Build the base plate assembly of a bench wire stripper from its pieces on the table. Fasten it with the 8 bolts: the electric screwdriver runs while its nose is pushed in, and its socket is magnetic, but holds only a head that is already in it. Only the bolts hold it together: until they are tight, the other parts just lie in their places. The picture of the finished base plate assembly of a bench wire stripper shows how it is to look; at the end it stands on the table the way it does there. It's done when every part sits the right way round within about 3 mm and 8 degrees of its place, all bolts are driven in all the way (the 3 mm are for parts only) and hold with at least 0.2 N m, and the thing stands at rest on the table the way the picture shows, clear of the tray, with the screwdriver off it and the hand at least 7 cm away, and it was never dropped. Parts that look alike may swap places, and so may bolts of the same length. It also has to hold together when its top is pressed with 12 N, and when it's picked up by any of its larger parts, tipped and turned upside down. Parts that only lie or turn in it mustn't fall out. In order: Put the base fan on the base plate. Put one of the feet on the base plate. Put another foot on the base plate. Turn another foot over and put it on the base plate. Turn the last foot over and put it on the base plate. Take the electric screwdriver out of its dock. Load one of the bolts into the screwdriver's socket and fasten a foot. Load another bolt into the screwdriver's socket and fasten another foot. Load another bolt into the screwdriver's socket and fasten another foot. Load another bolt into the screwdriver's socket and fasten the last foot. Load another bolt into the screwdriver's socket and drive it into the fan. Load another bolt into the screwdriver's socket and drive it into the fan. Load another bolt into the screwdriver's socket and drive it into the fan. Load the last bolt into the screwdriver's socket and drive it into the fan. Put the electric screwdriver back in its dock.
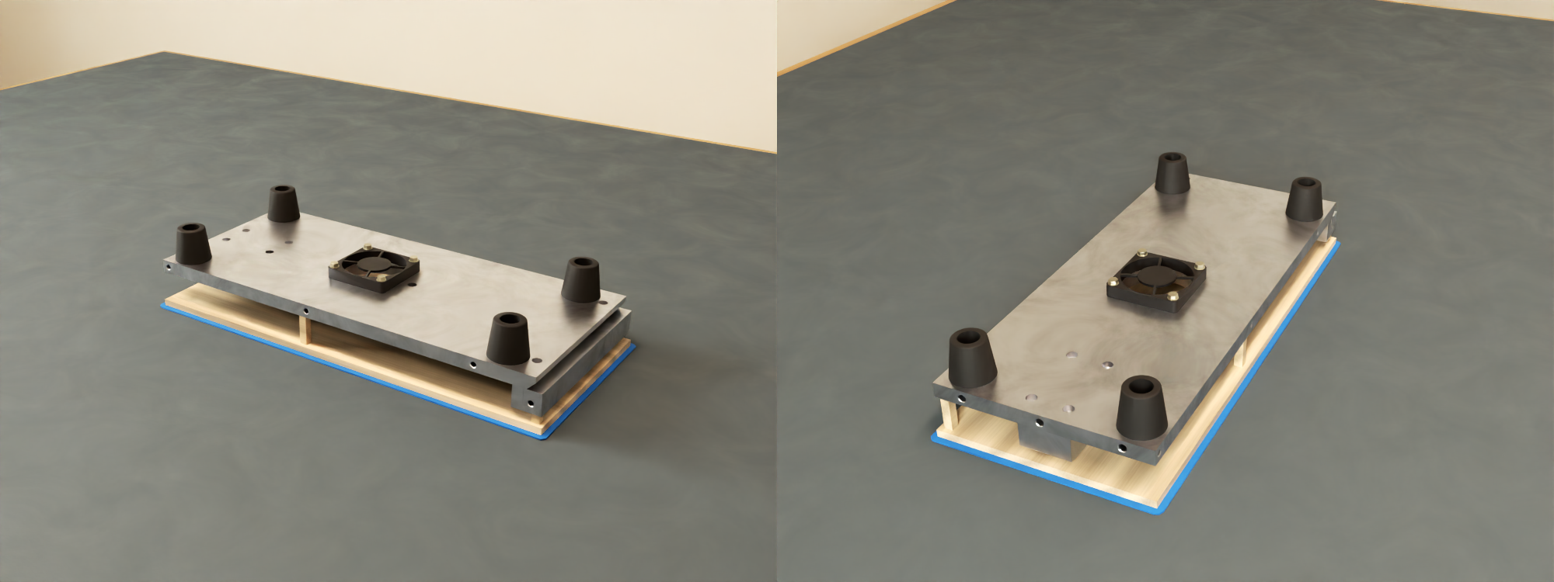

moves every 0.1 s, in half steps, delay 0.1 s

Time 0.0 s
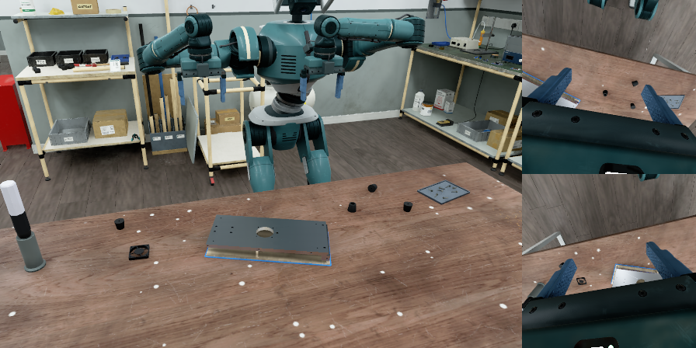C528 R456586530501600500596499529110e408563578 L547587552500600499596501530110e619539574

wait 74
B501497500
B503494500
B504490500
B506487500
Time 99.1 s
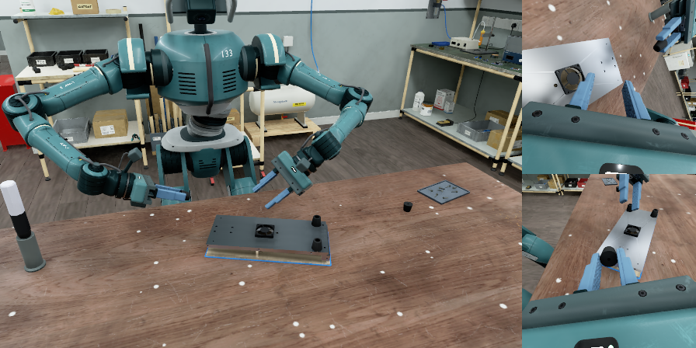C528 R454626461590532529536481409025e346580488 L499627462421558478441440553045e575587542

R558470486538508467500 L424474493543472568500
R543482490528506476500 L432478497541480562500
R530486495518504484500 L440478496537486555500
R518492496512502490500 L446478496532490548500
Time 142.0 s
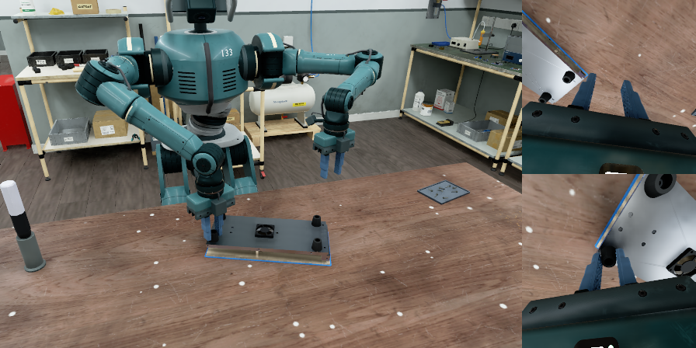C528 R471648447501600501577499564023e409554466 L550625493500600499584501553041e585562559

hold
R500504500
hold
R500504500
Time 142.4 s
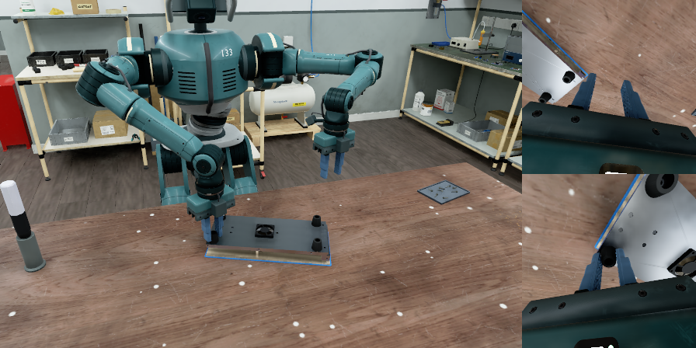C528 R471649447501600501577499564023e409555466 L550625493500600499584501553041e585562559

hold
hold
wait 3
Re471548495
hold
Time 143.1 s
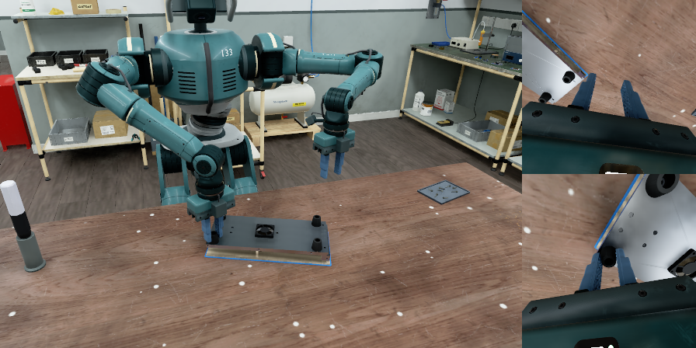C528 R471649447501600501577499564023e409555466 L550625493500600499584501553041e585562559

hold
hold
hold
hold
hold
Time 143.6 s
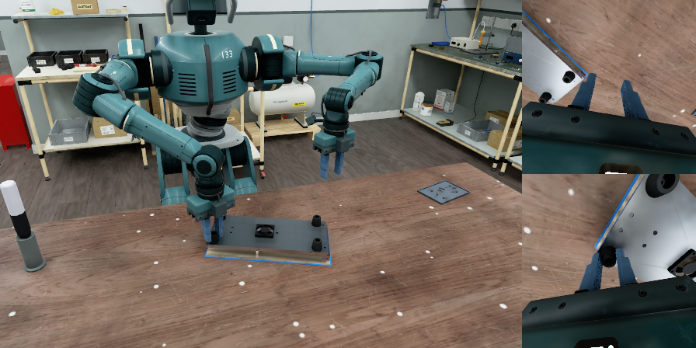C528 R471649447501600501577499564023e405561465 L550625493500600499584501553041e585563559

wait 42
R500502500500500500515
hold
hold
hold
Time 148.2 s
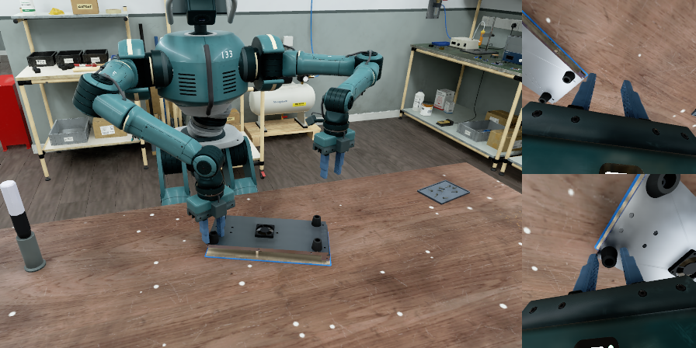C528 R471650447501600501577499564038e405561465 L550625493500600499584501553041e585563559

R500492500
R498470501500504500500
R494450500500508500508
R491442499500512500500
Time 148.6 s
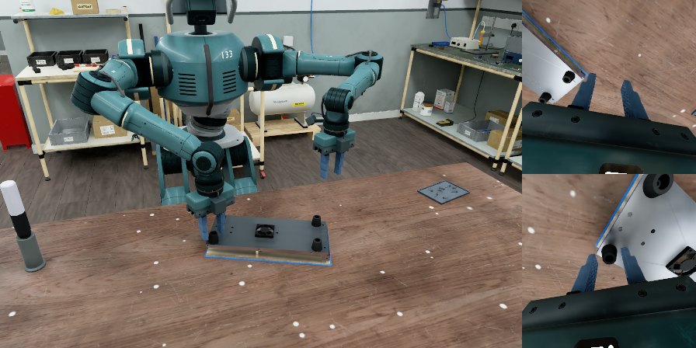C528 R471647447501600501578499563038e405559465 L550625493500600499584501553041e585563559

R484446497500518500500
R478458497500528500500
R467468496500542500500
R452468494501554502500
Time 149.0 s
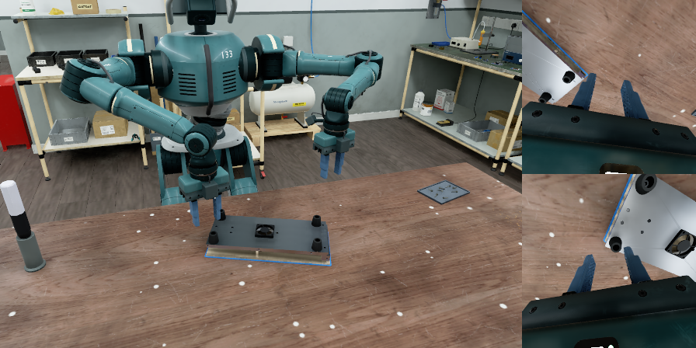C528 R467635446501600500588499548046e400553465 L550625493500600499584501553041e585563559

R436464491501566502500e445466511
R425458490500578500500
R422456491500584500500
R417456491503588501500e428466525
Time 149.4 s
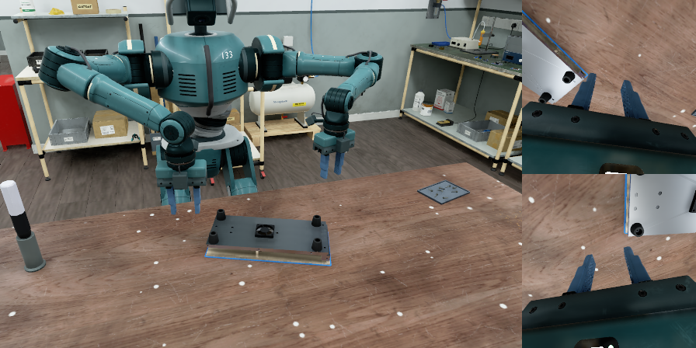C528 R453627444501600500600499499046e388546468 L550625493499600499584501553041e585563559

R419456490503588501500
R417456489500590500500
R415456489500590500500
R416456487501588502500
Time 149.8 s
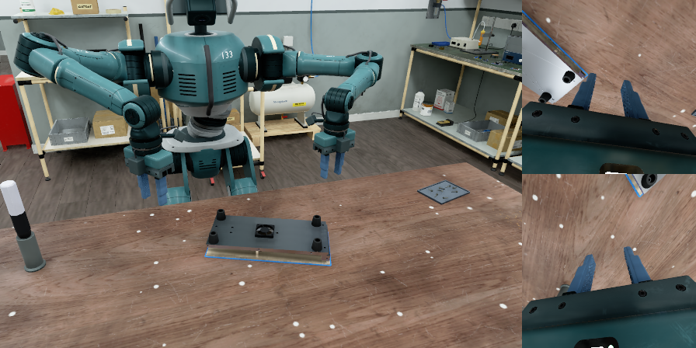C528 R437619443501600500584499445046e373540474 L550625493499600499584501553041e585563559

R415454485501590502500e436500535
R418456486501590502500
R418458486500588500500e440512536
R415456489500590500500
